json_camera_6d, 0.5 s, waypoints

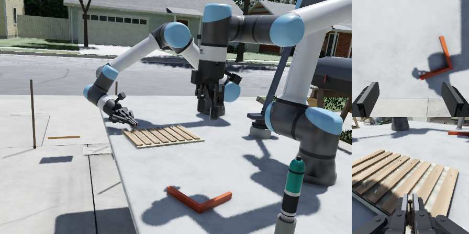R -195 25 1348, 77 52 -37, -53 19 -83, 6. L 91 -16 888, -7 96 26, 31 27 -91, 85. Camera 443, 7 -96 -26
{"right": {"position": [-0.195, 0.025, 1.348], "rotation": [0.357, -0.835, -0.419, -0.525, 0.191, -0.829], "gripper": 0.006}, "left": {"position": [0.091, -0.016, 0.888], "rotation": [0.947, -0.015, 0.322, 0.313, 0.274, -0.909], "gripper": 0.085}}

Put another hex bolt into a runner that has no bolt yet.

{"right": {"position": [-0.196, 0.027, 1.349], "rotation": [0.364, -0.835, -0.412, -0.522, 0.183, -0.833], "gripper": 0.000}, "left": {"position": [0.091, -0.016, 0.888], "rotation": [0.947, -0.015, 0.322, 0.313, 0.274, -0.909], "gripper": 0.085}}
